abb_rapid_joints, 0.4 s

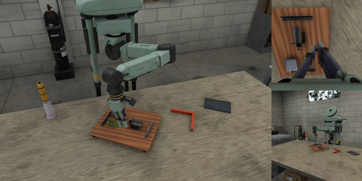R joints -42 100 85 109 88 94 -118, 714 -79 100, 13 11 -99, 78 -63 3, 6. Torso joints 600. Base. Camera 1392 -207 779, -78 22 -58, 28 96 -1
MoveAbsJ [-42.4,100.4,84.8,109.0,88.1,94.2,-118.0], vmax, fine, tool0;
g_MoveTo 5.8;
Set_torso [599.6];
Set_base [0.0,0.0,0.0];

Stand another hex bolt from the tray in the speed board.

MoveAbsJ [-46.9,92.1,82.7,111.6,79.6,90.5,-115.8], vmax, fine, tool0;
g_MoveTo 0.0;
